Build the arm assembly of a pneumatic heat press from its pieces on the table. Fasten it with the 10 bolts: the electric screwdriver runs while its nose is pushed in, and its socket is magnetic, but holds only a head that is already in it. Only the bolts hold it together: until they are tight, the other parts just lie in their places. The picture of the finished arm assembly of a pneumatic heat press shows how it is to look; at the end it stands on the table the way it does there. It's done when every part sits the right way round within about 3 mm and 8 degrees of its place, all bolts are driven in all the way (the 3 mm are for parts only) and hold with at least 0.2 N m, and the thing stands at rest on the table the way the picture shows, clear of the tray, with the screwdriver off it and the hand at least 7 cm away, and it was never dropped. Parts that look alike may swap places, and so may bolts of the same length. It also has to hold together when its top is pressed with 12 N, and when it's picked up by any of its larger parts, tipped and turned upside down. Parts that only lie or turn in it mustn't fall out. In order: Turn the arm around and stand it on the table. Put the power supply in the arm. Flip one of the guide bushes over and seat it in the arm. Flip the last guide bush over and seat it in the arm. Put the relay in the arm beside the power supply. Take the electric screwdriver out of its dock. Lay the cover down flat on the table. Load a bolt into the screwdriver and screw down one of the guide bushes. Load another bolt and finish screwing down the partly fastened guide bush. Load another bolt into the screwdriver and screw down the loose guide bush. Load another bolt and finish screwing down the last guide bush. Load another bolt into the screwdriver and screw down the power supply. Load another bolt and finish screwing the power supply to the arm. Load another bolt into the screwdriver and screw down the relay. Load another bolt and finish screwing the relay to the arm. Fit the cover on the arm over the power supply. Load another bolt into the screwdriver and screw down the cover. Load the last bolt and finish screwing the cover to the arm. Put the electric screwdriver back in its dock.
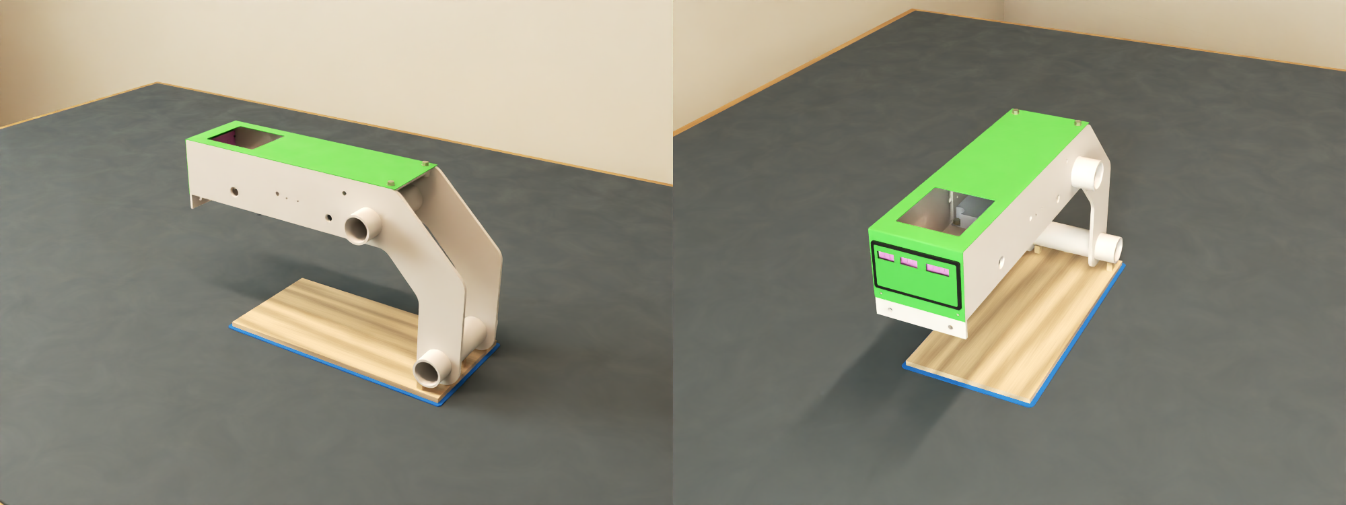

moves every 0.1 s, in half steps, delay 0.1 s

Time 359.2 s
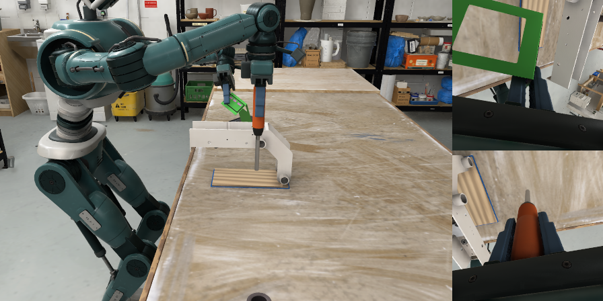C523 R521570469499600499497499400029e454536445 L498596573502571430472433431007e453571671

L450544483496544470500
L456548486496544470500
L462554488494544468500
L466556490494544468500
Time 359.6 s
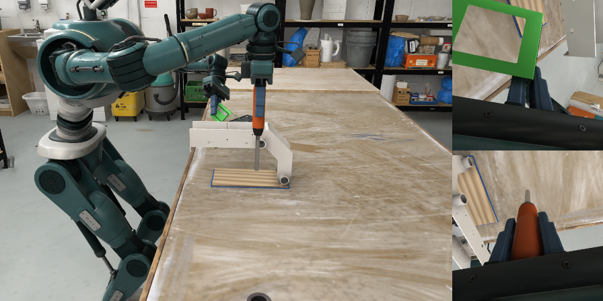C523 R521570469499600499497499400029e454536445 L488606570494570429437442448007e450576671

L470558492494542468500e490522498
L476560492492542468500
L482562492492542468500
L486562494492542468500
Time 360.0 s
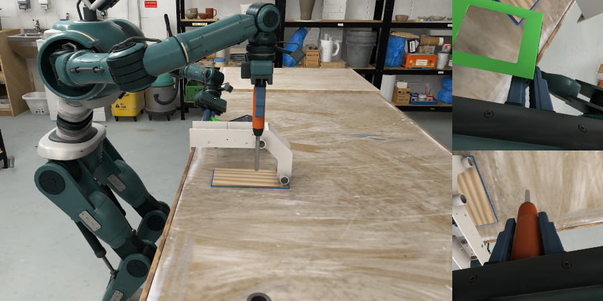C523 R521570469499600499497499400029e454537445 L482619568488568428413458475007e448582670

L490558496492536472500
L494554498492528478500
L498546500494518484500
L500538502498510492500
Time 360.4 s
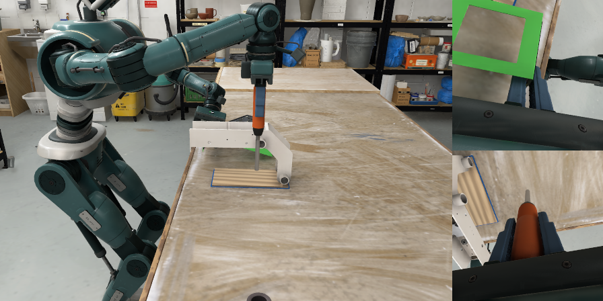C523 R521570469499600499497499400029e454537445 L481631567483567427403474499007e447587667

L500526500500504496500
L500514500
L500506502
hold
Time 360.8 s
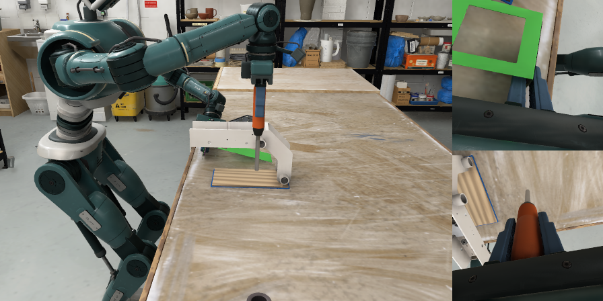C523 R521570469499600499497499400029e454537445 L481636567482567428403476502007e446589666

hold
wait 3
L498502500498500498500
L498504500
L498506500
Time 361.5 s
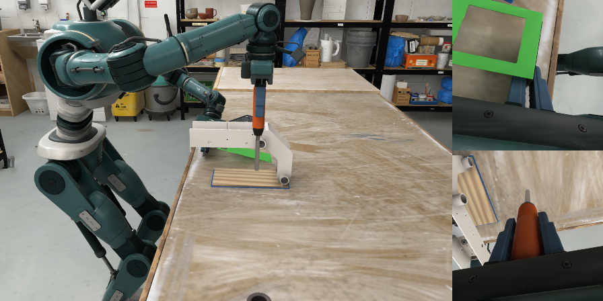C523 R521570469499600499497499400029e454537445 L481637567483566427403477502007e446589666

L500508502
L500508500
L500508500
L500506500
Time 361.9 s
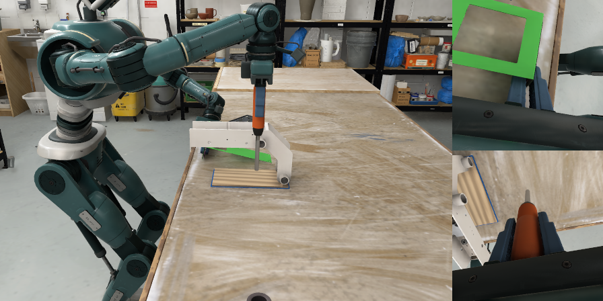C523 R521570469499600499497499400029e454537445 L481638567483566427403478502007e445589666

L500500500
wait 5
L498500500500502500515
L498500500498502500509
hold
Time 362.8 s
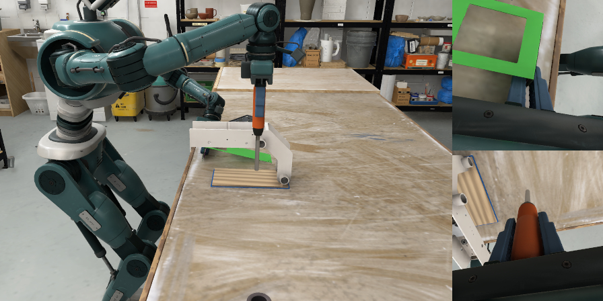C523 R521570469499600499497499400029e454537445 L481638567483567427403478503012e445589666

hold
hold
hold
L500500500
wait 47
R500498502
R498492508 L502494506
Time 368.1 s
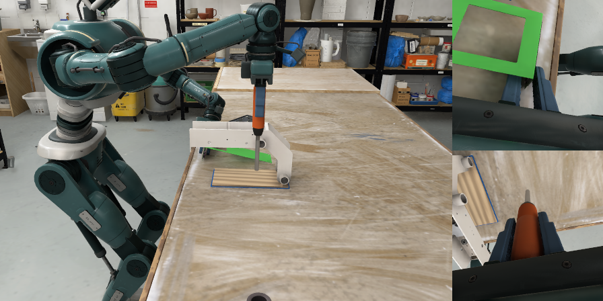C523 R521570469499600499497499400029e454537445 L481638567483566427403478503016e445589666

R496484520e502484504 L502488512
R492472538e502468508 L506480524
R485464556e502460514 L508472534502500500540
R481460574 L514462546504496502540
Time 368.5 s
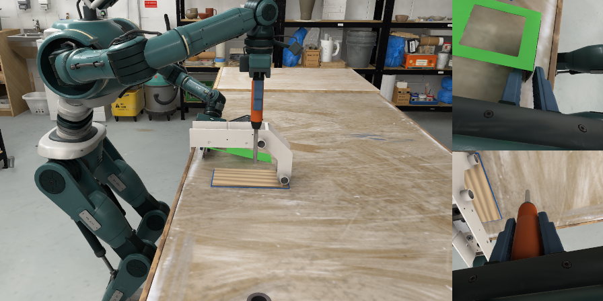C523 R519565476499600499497499400029e454531446 L482634572483566427403477503021e444586669

R477460584e508458524 L519458556508494506540
R475460590 L529460570516488510540
R473464590e510456530 L537466582522482512540
R473468592e512454536 L545472590528476514540
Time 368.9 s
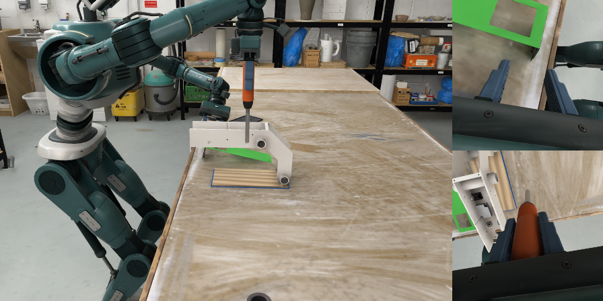C523 R514557495500600499497499400029e456523452 L488626587485573433404472491057e443578675

R473470594500502500500 L551478593532474516540
R473472598 L557484597534470516540
R475476596 L557486599534468514535
R475476594 L555488599532468512500
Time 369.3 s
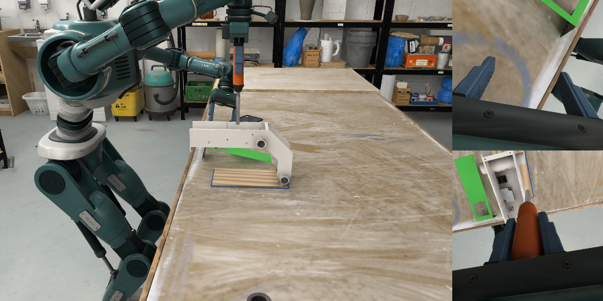C523 R509552515500600499496499400029e460516462 L499622607488585449413466464093e444571678

R475478592 L557486597532468510500
R475482592 L557488593532468510500
R475486594 L559488593532466508500
R473492596e513478564 L559490593532464504500
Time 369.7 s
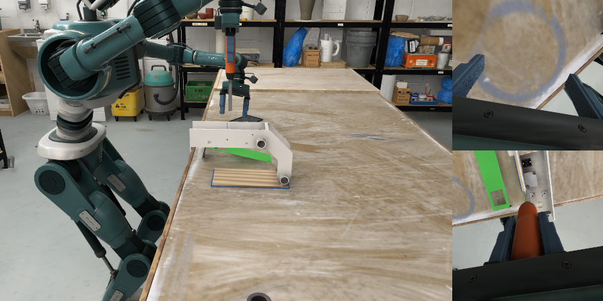C523 R503548535500600499496499400029e465512474 L511619627492594467427471437110e448566677

R473498594 L561488595532464502500
R477506584500502500500 L561488595532464500500
R483514570 L559488597530464500500
R489516548 L553490587526466498500
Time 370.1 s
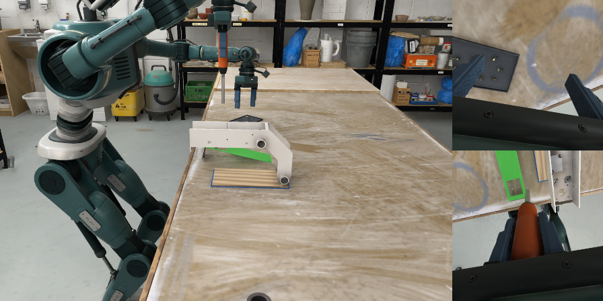C523 R498549553499600499495499400029e467510487 L523616647496599487448487416110e454563674

R494512528 L545490574524472496500
R496506510 L533492550518480496500
L522494532512488498500
L510498514
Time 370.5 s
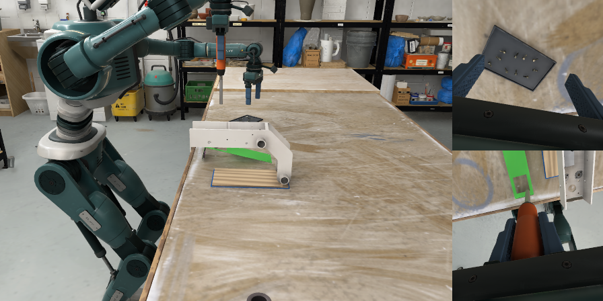C523 R497551556499600499495499400029e468510489 L530614658499600498461498408110e457561671

L504500504
R500498500 L500500500500500498500
hold
L500500500
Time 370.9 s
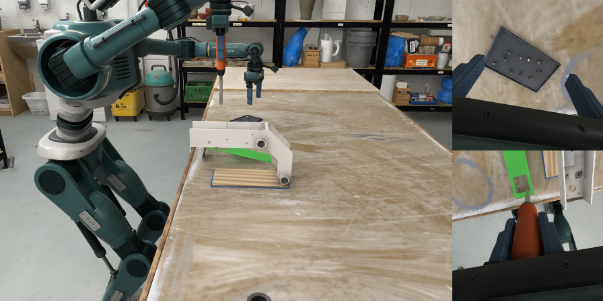C523 R497551556499600499495499400029e468510489 L531614659499600500462500407110e458561670

hold
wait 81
L500500500500498500500
L500500500500492500500
L498502502500484500460
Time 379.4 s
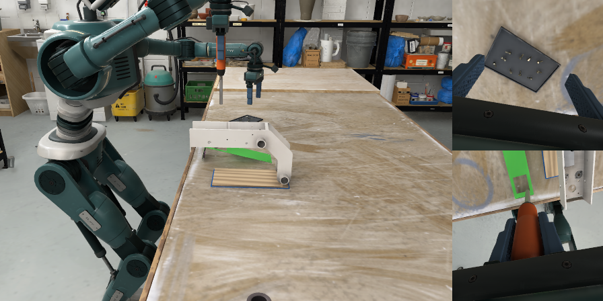C523 R497551556499600499495499400029e468510489 L531614659499600500465500406110e458561670

L496504502500470500460
L494504504500456500460
L492506504500444500460
L492506504500438500460
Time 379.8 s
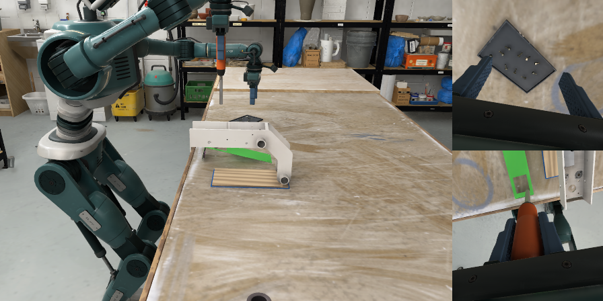C523 R497551556499600499495499400029e468510489 L530615659499600500494500400082e457561671

L492506504500434500460
L492506504500434500460
L492506504500432500460
L490506504500432500460
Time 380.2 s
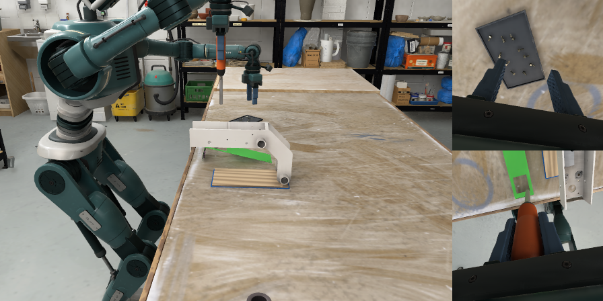C523 R497551556499600499495499400029e468510489 L529616660500600499541499409048e455562672

L490506504500434500461
L492506504500434500500
L492506504500432502500
L492506504500434502500
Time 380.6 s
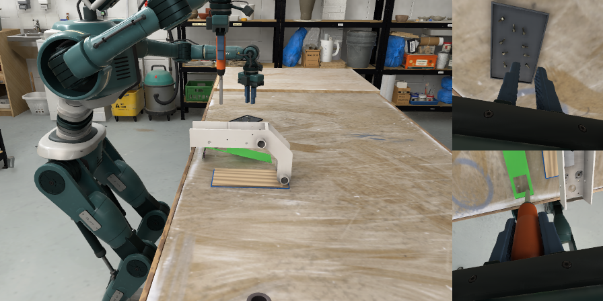C523 R497551556499600499495499400029e468510489 L527618660500600499579500439012e453563673

L490506504500432500500
L490504504500434500500
L490506504500434500500
L492506504500434500500e492498508
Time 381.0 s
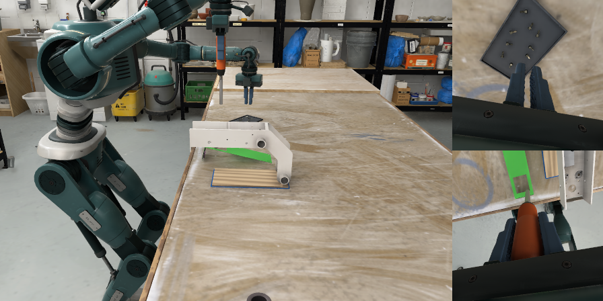C523 R497551556499600499495499400029e468510489 L526619661500600499599500483009e452564675

L492508504500432500500
L492506504500432500500
L490508504500434500500
L492508504500432500500
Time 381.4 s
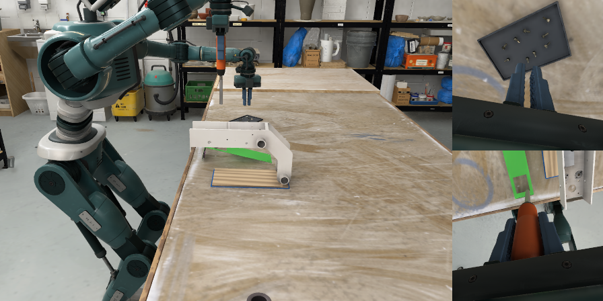C523 R497551556499600499495499400029e468510489 L525621662500600499595500532009e450565676

L492508504500432500500
L492508504500434500500
L492510504500434500500
L492512502500434500500
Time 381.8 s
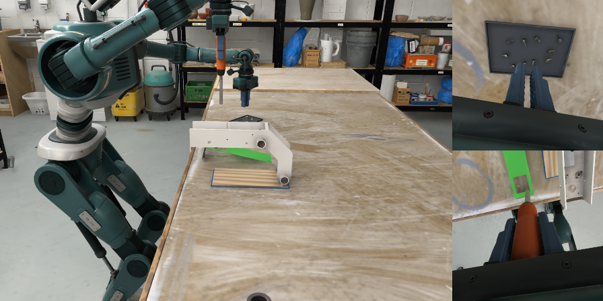C523 R497551556499600499495499400029e468510489 L523622664501600500568500573009e448566677

L492516504500442500500
L492522506500450500500
L492532506500464500500
L494540504500478500500e494524496
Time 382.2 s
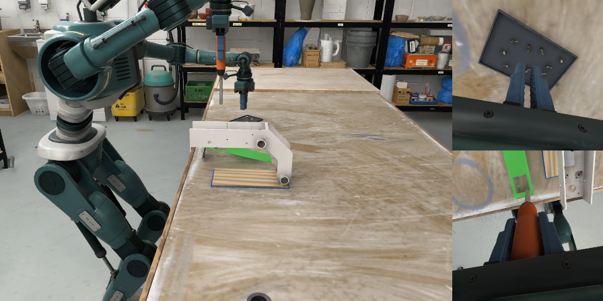C523 R497551556499600499495499400029e468511489 L522627665501600500538500593009e447568678

L496540502
L498536500
L500528500
L500518498500500500500
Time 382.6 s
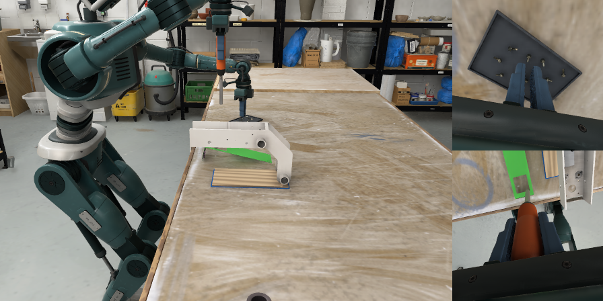C523 R497551556499600499495499400029e468510489 L521635665500600500534500594009e446572676

L500508500
L500502500
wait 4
L500500500
L500502500
L498504500
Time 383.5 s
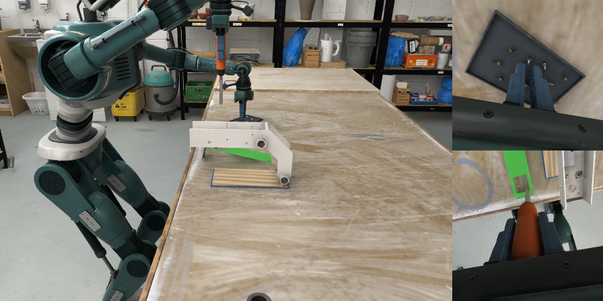C523 R497551556499600499495499400029e468510489 L521636665500600500534500594009e446572676

L498508500
L500508500
L500508500
L500508500500502500500
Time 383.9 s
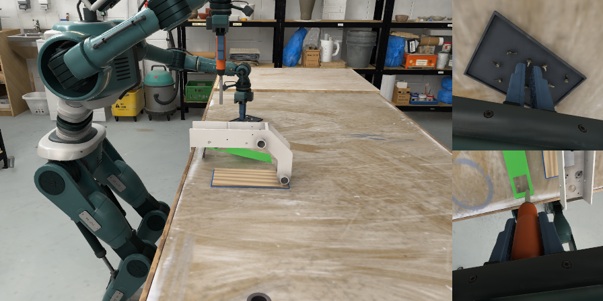C523 R497551556499600499495499400029e468510489 L521637665500600500534500594009e446572676

L498508500
L498508500
L500506500
L500504500
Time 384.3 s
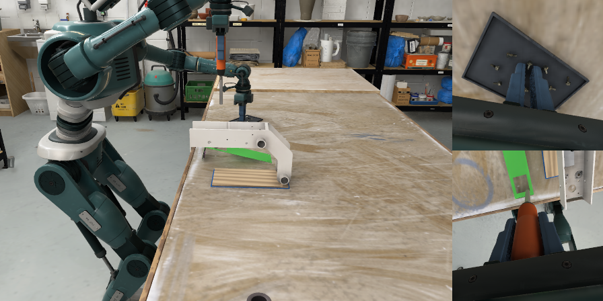C523 R497551556499600499495499400029e468510489 L521639665500600500534500594009e446573676

hold
hold
L500500500
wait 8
L502500500
hold
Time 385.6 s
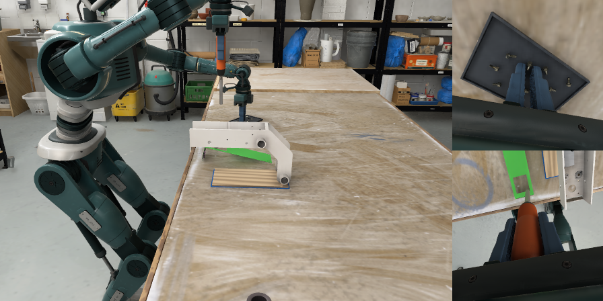C523 R497551556499600499495499400029e468510489 L521639665500600500534500594009e446573676

L500502500500500500491
hold
hold
hold
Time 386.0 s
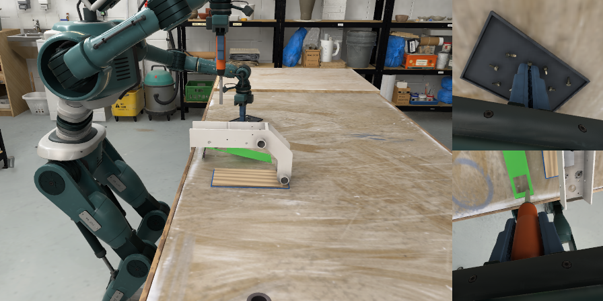C523 R497551556499600499495499400029e468510489 L521639665501600500534500594002e446573676

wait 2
L500500500
hold
L500496500
L498484498498504500500
L498470496498508500500
L498460490494520498500
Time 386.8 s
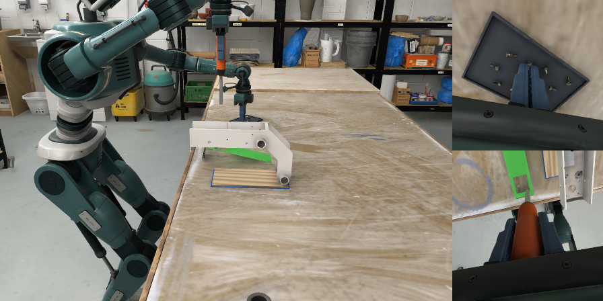C523 R497551556499600499495499400029e468510489 L521637665500600499536501593002e446572676

L496456480490534498500
L494458466484548498500
L490464456482558496500
L489470448480564494500
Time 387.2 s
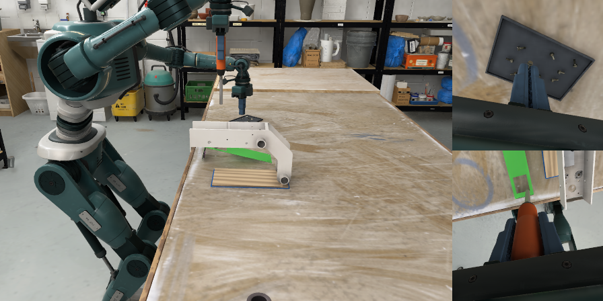C523 R497551556499600499495499400029e468510489 L520629659501600491561507579002e445570678

L489476444480566490500
L489476442478568488500
L487478442478566486500
L489478444480564484500
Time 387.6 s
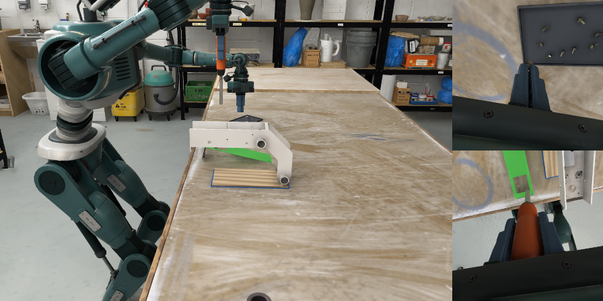C523 R497551556499600499495499400029e468510489 L517623647500597476591510540002e443569679

L491480444480564480500
L491482442478564478500
L489482440478564476500
L487482440478562474500
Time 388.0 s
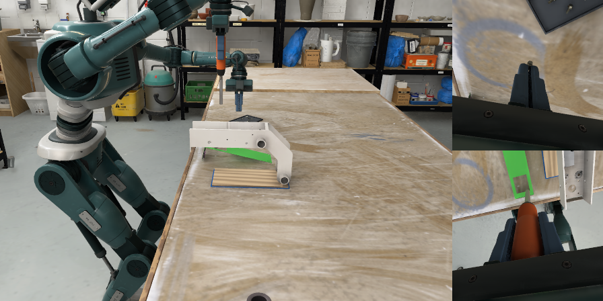C523 R497551556499600499495499400029e468510489 L515619634500592461600498494002e443571679

L487484440478562472500
L489484440478560470500
L491482438478558466500
L489482438478556464500
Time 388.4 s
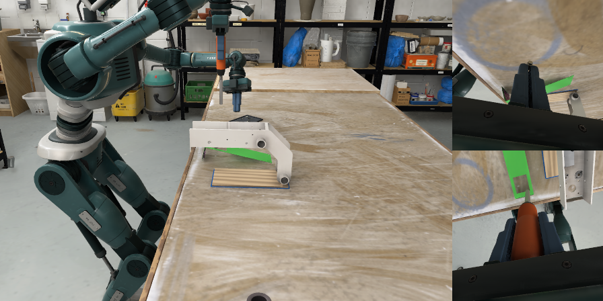C523 R497551556499600499495499400029e468510489 L511615621498585448584473454002e443573678

L487482440478556462500
L489484440478554462500
L493486440478552460500
L491486442478552456500
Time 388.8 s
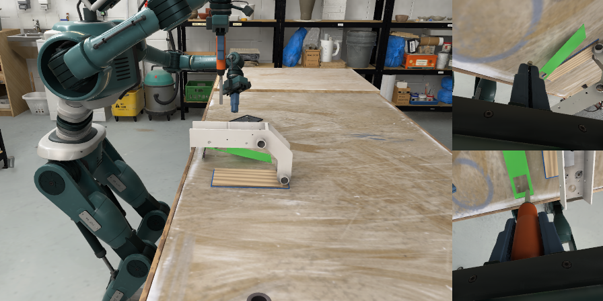C523 R497551556499600499495499400029e468510489 L508611609498577436549445433002e443577676

L489484442476550454500
L487484440477548452500
L487486440479546450500
L487486440479542450500
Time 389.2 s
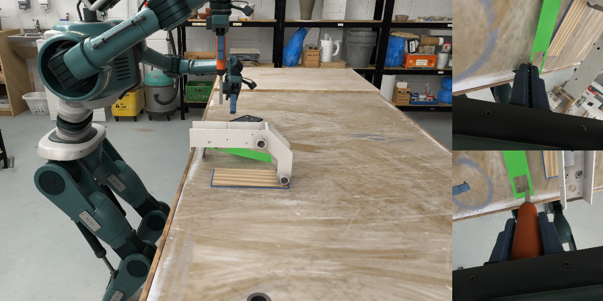C523 R497551556499600499495499400029e468510489 L506608597497566425502425434002e443582674

L489486440477542448500
L489486440477540446500
L489484440479538444500
L489486440479536444500
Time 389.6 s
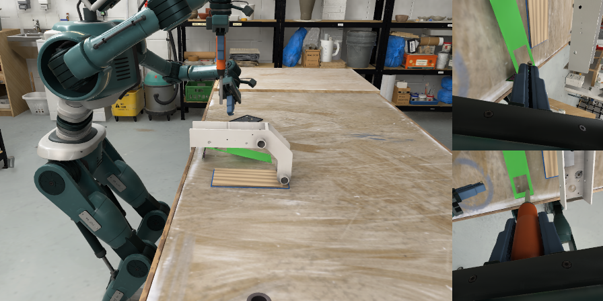C523 R497551556499600499495499400029e468510489 L503606584496554416454425453002e443588669

L491486442477532442500
L491486444477530440500
L491486444477528440500
L491486444477526440500
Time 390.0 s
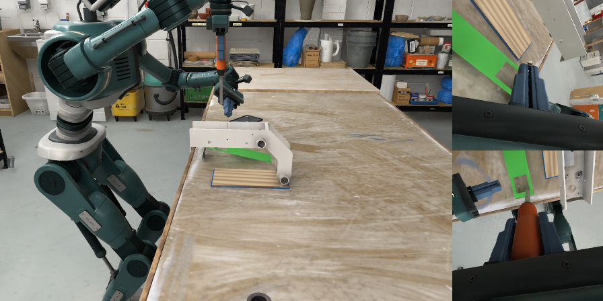C523 R497551556499600499495499400029e468510489 L501603572497542409417448479002e443596663

R502500500 L491488444477524440500
R502504502 L491488448481520444500
R500508502 L492490454483516450500
R500512500 L494494468488510464500
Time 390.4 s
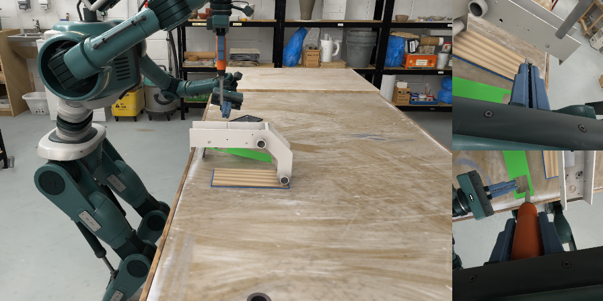C523 R498552556499600499495499400029e468511489 L500601561496528404401485500002e443602655

R502514500 L498498480492506478500
R502512500 L498498492496504490500
R500508500
hold
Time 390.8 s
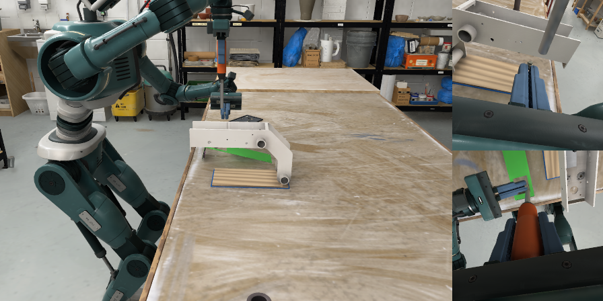C523 R498555556499600499495499400029e469512489 L499600557495524403400499505002e443604653

L500500500
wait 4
L500500500500500498500
hold
hold
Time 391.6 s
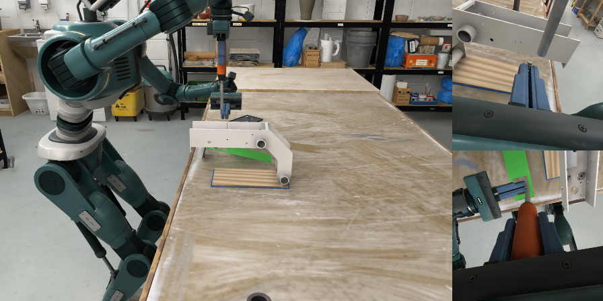C523 R498555556499600499495499400029e469512489 L499600557495524403400500505002e443604653

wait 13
R502500500
R504504500
R508508502
R512510504
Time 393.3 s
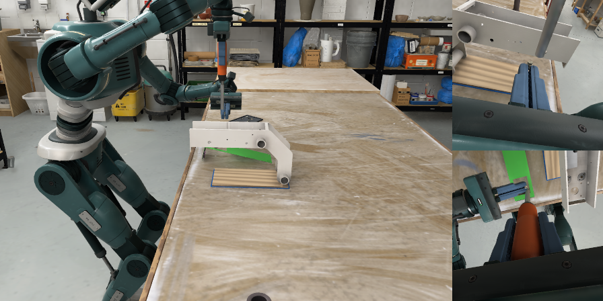C523 R499556556499600499495499400029e469513489 L499600557495524403400500505002e443604653

R510510504
R506510500500498500500
R502506500500486500500
R500502500502468500500
